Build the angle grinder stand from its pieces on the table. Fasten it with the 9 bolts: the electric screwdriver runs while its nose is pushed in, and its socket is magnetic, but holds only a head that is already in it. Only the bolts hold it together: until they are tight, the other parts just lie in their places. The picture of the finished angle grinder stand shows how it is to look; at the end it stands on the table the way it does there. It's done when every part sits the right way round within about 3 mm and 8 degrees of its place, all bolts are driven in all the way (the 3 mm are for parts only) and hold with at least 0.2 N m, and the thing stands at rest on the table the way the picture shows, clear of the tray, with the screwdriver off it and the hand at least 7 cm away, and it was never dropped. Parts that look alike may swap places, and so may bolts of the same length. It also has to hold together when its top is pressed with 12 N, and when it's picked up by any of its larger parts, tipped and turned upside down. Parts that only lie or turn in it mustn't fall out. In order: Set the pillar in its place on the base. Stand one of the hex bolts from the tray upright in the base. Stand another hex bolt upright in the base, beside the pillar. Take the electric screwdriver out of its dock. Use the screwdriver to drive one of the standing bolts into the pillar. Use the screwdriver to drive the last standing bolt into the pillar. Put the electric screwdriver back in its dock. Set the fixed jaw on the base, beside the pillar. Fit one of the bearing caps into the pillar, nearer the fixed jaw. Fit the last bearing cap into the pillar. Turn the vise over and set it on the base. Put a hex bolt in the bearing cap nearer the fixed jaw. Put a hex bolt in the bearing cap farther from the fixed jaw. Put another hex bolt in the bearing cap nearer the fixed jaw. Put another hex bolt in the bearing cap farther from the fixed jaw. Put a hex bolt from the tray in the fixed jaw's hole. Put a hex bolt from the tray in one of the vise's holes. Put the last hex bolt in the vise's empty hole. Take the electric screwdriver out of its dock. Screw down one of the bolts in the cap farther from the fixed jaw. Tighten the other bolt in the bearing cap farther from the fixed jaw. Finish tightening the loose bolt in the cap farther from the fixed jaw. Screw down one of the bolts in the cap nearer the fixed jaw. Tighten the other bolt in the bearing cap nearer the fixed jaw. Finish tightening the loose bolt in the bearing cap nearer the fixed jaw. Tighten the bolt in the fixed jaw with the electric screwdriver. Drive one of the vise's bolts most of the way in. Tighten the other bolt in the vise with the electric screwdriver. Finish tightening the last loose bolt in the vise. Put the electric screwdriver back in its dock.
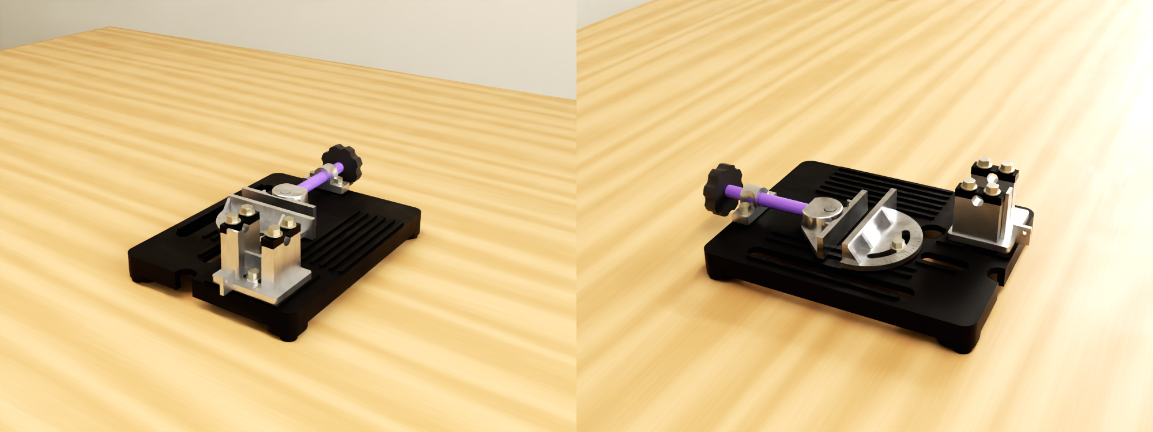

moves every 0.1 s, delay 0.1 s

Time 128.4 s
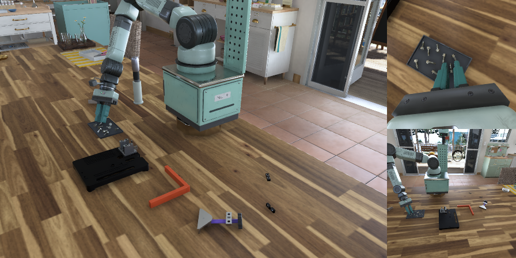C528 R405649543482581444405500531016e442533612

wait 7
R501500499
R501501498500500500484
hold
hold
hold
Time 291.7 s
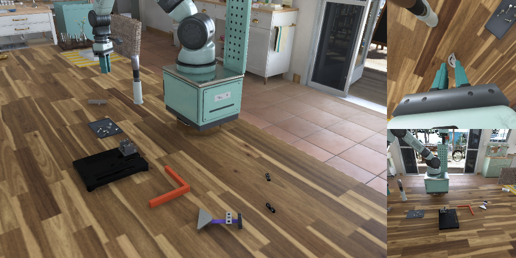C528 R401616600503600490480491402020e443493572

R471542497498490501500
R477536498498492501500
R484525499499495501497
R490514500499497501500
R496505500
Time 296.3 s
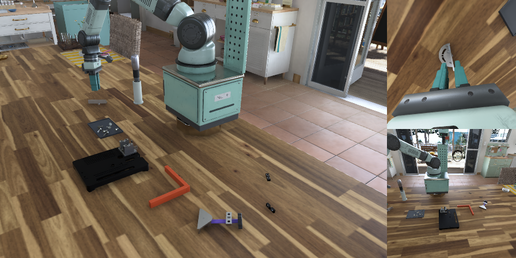C528 R388635599503599487494487401019e430513579

R501521497
R501527496
R501528495
R501523496
R501517498
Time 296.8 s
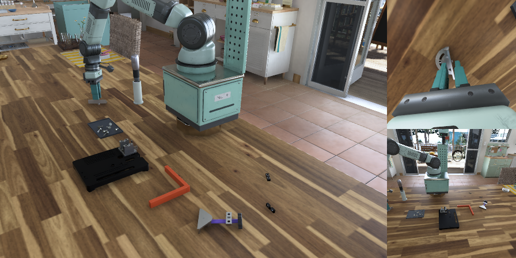C528 R389648597503599487494487401019e426522581

R501511500
R501506500
R501504499
hold
hold
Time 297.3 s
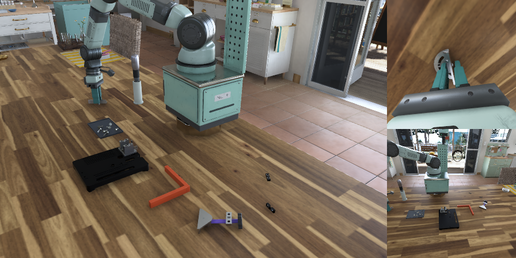C528 R389650597503599487494487401019e425524581

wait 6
R501503500
R501501500500500499481
R501500500
hold
hold
hold
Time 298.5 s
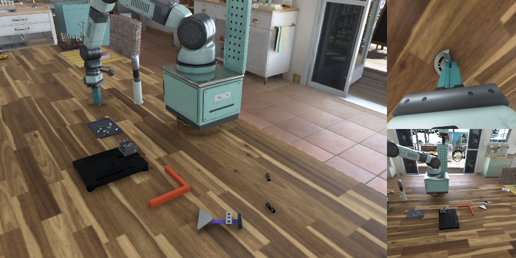C528 R389650597504599487494488401004e425524581

hold
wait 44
R500497500
R500490501
R499481500
R500475496
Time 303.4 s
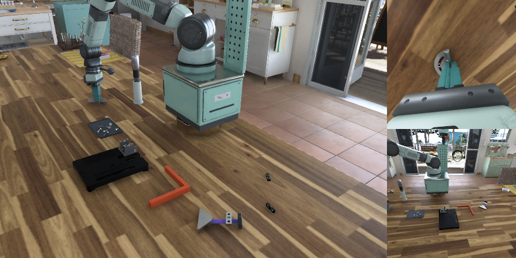C528 R389646597504599487494488401004e426521580

R500475489500501500500
R500483480500503500500
R500492469501505499500
R500497458501507499500
R500500451502508499500
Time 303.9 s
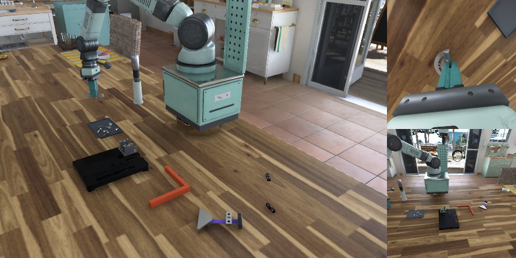C528 R389639587504599488489489401004e428513574

R502501447502509499500
R504502445501509499500
R504502447501509500500
R505501446501509500500
R506500445502510500500
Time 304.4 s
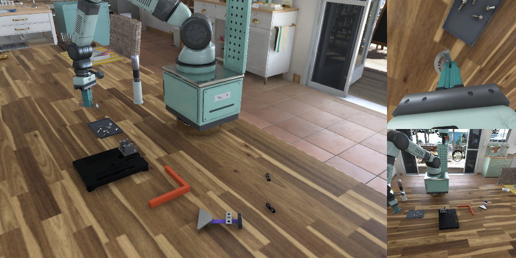C528 R390639557503600490472492404004e426510551

R508500445502510499500
R508500446501509499500
R509500446501509500500
R512500448501510500500
R515499449502510500500
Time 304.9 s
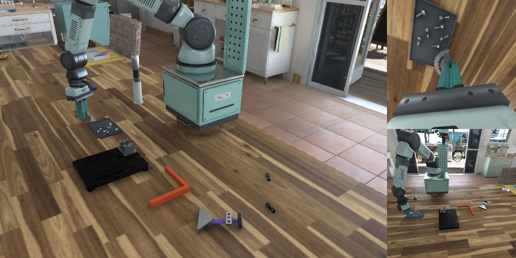C528 R394640528502600493455494411004e430508528

R515497450502510500500e519499454
R516497451501509500500
R520498449501510499500
R523500450501510499500
R523503452502510500500
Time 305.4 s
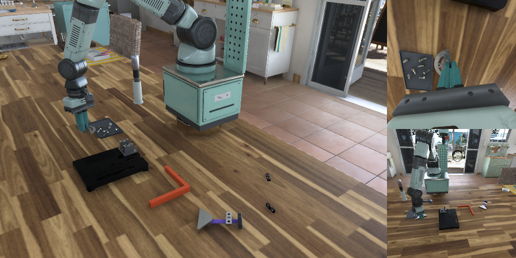C528 R403639502502600495440497420004e441508506

R526504451502510500500
R528501453501509500500
R532499455501509500500
R536499460501510500500
R539501463502510500500
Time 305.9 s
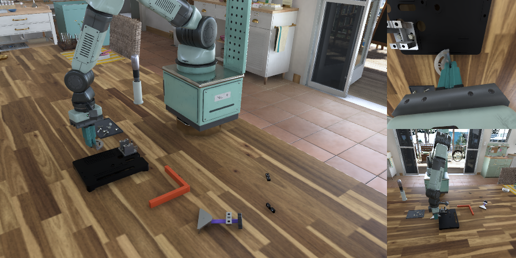C528 R416639480501600497428499431004e453509490

R539500466502510500500
R538500468501509500500
R530500477501507501500
R522502485501505500500
R512506492
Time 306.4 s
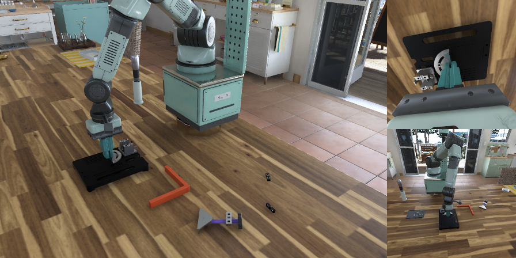C528 R435640464500600500417500444004e474511477

R504508496
hold
R500501500
hold
hold
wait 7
